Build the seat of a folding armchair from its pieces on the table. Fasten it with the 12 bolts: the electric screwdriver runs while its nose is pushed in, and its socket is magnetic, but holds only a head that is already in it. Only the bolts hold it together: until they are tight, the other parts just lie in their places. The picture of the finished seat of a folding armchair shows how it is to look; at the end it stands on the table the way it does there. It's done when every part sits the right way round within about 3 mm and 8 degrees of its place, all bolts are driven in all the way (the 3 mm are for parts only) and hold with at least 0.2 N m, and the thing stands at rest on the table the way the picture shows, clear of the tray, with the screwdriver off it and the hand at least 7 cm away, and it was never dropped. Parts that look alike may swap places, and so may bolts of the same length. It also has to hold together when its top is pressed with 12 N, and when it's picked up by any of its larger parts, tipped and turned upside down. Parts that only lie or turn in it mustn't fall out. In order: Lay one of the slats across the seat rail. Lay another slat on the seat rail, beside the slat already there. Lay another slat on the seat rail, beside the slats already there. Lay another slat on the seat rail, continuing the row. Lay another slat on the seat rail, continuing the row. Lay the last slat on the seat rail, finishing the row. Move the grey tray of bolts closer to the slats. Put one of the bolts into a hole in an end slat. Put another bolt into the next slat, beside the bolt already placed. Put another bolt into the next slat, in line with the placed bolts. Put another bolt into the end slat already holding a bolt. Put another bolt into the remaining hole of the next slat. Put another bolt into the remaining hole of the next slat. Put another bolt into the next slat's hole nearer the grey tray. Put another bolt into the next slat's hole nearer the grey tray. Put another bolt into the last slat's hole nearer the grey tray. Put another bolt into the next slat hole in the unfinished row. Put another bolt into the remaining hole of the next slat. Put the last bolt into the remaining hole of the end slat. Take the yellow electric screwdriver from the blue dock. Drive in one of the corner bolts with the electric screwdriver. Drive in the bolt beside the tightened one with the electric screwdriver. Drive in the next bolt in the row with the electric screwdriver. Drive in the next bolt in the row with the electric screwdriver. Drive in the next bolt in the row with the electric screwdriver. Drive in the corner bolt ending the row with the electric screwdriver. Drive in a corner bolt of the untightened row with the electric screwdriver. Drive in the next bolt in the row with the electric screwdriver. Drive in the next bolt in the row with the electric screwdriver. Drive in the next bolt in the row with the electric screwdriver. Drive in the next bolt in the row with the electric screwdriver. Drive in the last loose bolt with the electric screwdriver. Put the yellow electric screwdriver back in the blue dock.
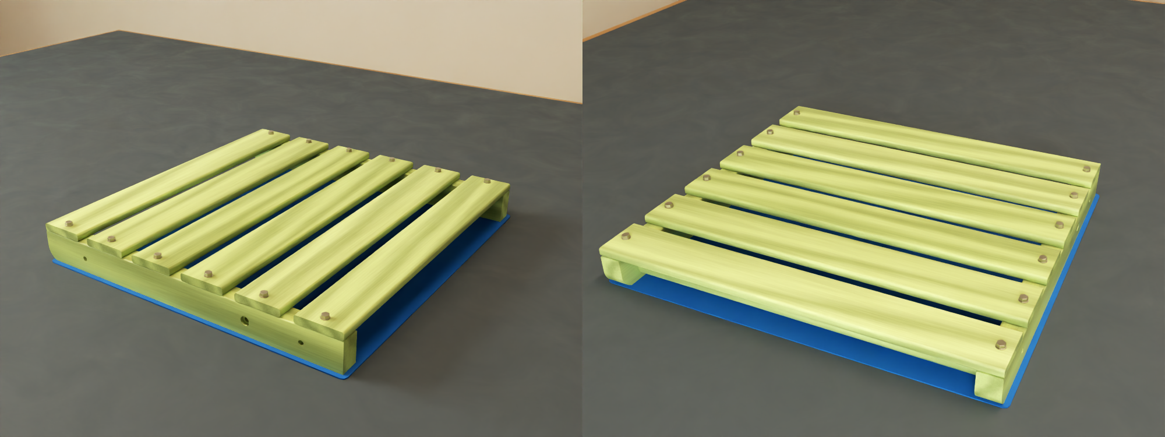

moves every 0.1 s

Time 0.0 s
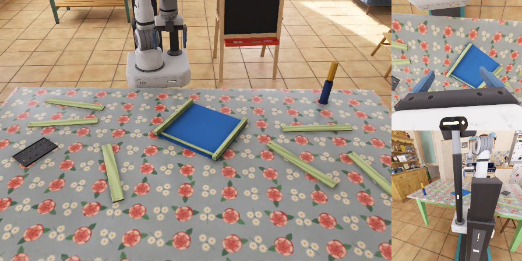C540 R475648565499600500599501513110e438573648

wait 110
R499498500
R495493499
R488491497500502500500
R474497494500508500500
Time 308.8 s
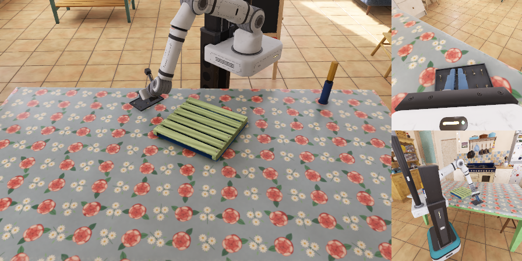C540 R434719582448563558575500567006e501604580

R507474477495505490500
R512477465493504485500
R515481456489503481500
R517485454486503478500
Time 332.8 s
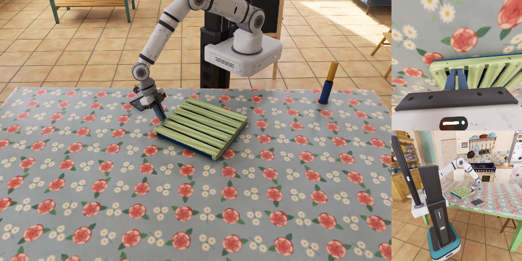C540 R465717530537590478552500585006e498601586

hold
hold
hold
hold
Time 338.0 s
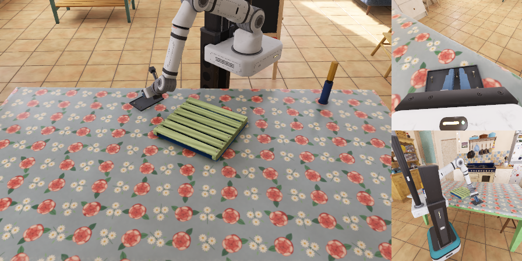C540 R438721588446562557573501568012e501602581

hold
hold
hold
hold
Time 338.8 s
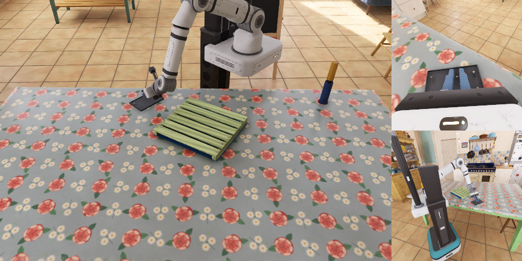C540 R438721588446562557573501568012e501602581

R500506499
R500505499
R500504500500499500500
R500503500
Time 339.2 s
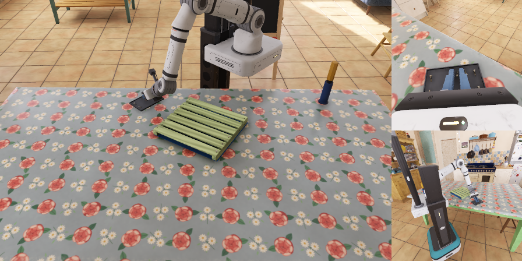C540 R438723587446561557573500569012e501604581

R500503500
R500503500
R500503500
R500503500
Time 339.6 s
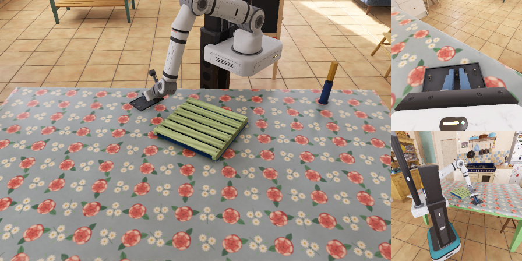C540 R438724587446561557573500569012e500605580

R500503500
R500500500
hold
hold
hold
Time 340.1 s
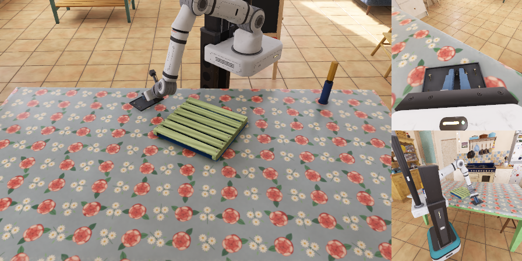C540 R438724587446561557573500569012e500605580

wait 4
R500500500500500500488
hold
hold
hold
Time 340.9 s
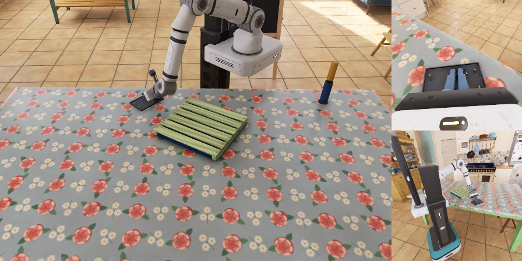C540 R438724587446561557573500569006e500605580

hold
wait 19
R500498500
R500493500
R500486499500501498500
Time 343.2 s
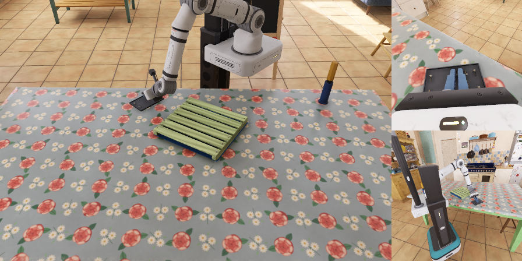C540 R438723587446561557573500569006e501604581

R502478496498503495500
R507473489496504491500
R515473479494505484500
R521476470491504478500
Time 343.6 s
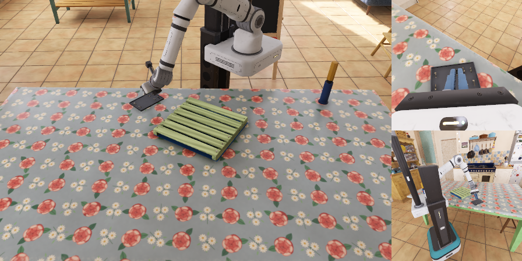C540 R442713582460572556576492565006e504595583

R524482465488502474500
R525487466484501473500
R525491466481500474500
R524493466479498475500
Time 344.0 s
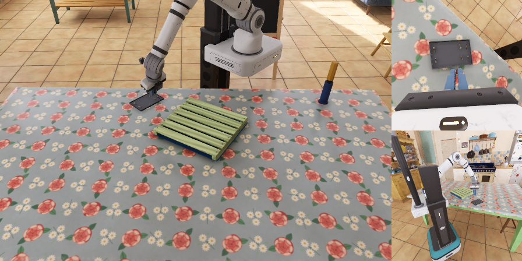C540 R452707568490592539571479568006e507588587

R524494467477497476500
R524496468475496478500
R524497467474495480500
R524499467473495482500
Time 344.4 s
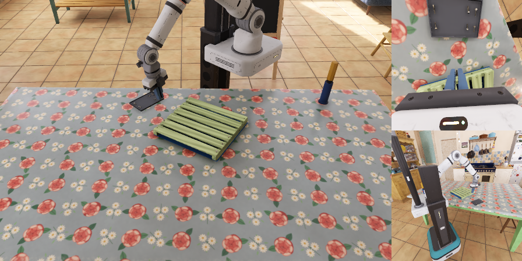C540 R461706557514598511561482577006e506585592

R524503466474495484500
R522505469476496487500
R519507474481496491500
R514508481486498494500
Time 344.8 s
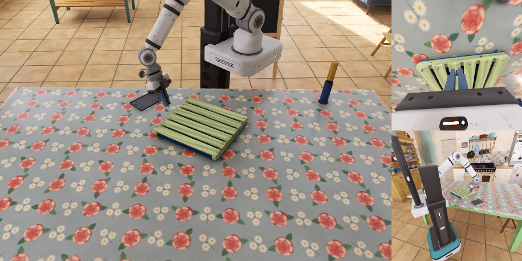C540 R470708544533592480553499585006e503586593

R509509487492499496500
R505509493497499497500
R502507496
R501505498
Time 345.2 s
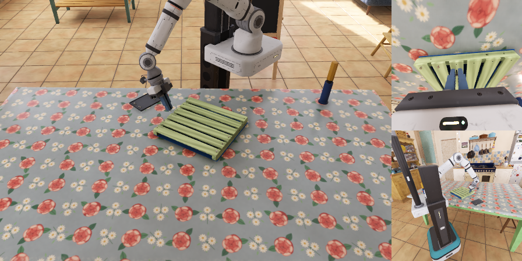C540 R472711541537590477552501585006e502590592

R501503500
R501503500
hold
R500502500501500499500
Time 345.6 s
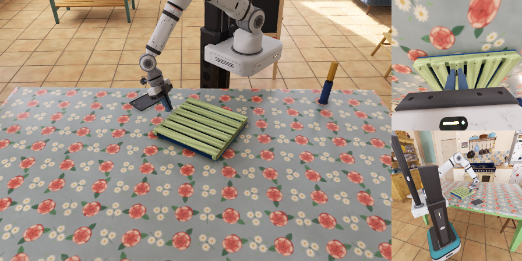C540 R472712541537590477552501585006e501590591

hold
hold
hold
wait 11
R500502500
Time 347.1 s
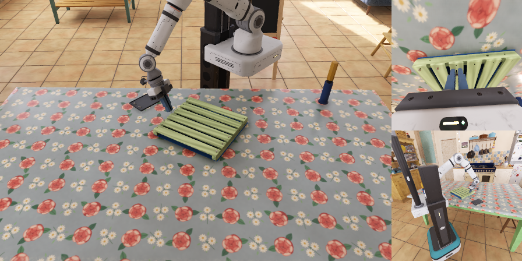C540 R472712541538590478552499585006e501591591

R500504500
R500506500
R500506500
R500505500
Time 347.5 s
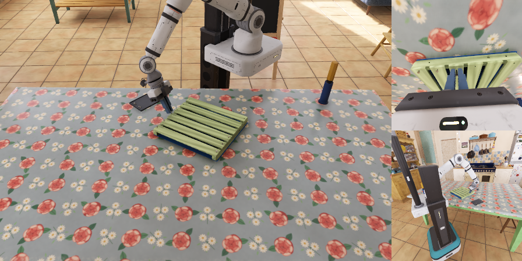C540 R472715541538590478552499585006e500592591

R500504500
R500503500
R500503500
R500503500
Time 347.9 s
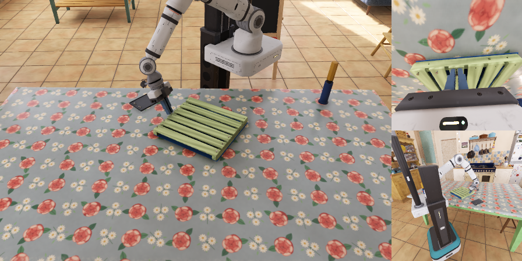C540 R472716541538590478552499585006e500593590

R500503499
hold
R500501500
hold
